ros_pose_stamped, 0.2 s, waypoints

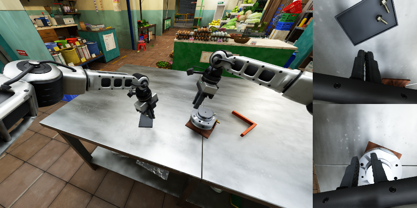R 529 -184 160, -5 23 -97, 99 -14 -8, 23. L 540 27 71, 2 -21 -98, 76 -64 15, 5. Base. Head 0 40. Camera 125 0 500, 77 0 -64, 0 -100 0
right_pose: {position: {x: 0.5288, y: -0.1844, z: 0.1603}, orientation: {x: -0.751, y: -0.649, z: -0.056, w: 0.103}}
right_gripper: {position: 0.0233}
left_pose: {position: {x: 0.5398, y: 0.0265, z: 0.0708}, orientation: {x: 0.904, y: 0.415, z: -0.033, w: 0.099}}
left_gripper: {position: 0.0048}
base: {forward: 0.0000, left: 0.0000, turn_left: 0.000}
head: {pan: 0.002, tilt: 0.699}

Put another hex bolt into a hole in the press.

right_pose: {position: {x: 0.5256, y: -0.1329, z: 0.1741}, orientation: {x: -0.774, y: -0.608, z: -0.081, w: 0.157}}
right_gripper: {position: 0.0252}
left_pose: {position: {x: 0.5304, y: 0.0037, z: 0.0949}, orientation: {x: 0.840, y: 0.508, z: -0.074, w: 0.174}}
left_gripper: {position: 0.0000}
base: {forward: 0.0001, left: -0.0001, turn_left: -0.001}
